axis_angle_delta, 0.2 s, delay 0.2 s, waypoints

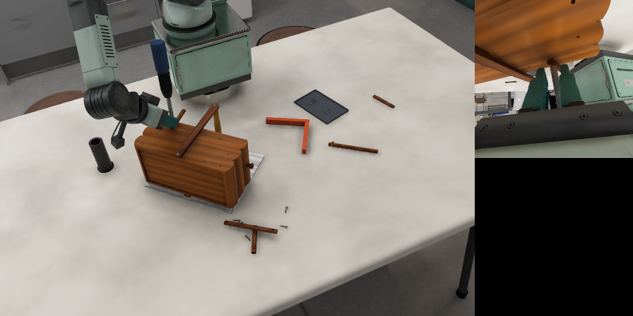R 331 -210 187, -36 56 -74, -84 -54 0, 21. Camera 1240 -337 920, -67 22 -70, 39 92 -8

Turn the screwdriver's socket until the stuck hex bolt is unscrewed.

position: -0.3 -0.1 0.0; rotation: 0.00 0.01 -1.00 17.9
